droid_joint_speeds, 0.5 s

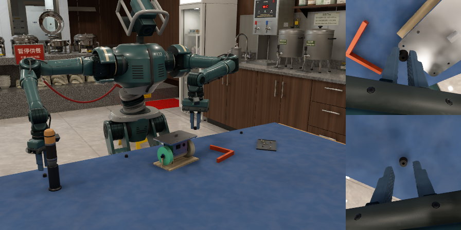R joints 72 97 -103 97 -92 59 -45, 289 -558 48, 0 0 -100, 71 -71 0, 31. L joints 91 23 -98 94 -89 82 26, 458 59 164, -1 0 -100, -71 -70 1, 15. Torso joints 392. Base. Camera 1632 -723 590, -84 48 -26, 50 87 -1

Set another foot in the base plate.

[0.00, 0.00, 0.00, 0.00, 0.00, 0.00, 0.00, 0.72, -0.03, -0.01, -0.02, -0.02, -0.03, -0.03, 0.00, 0.89, 0.000, 0.000, 0.000, 0.000]
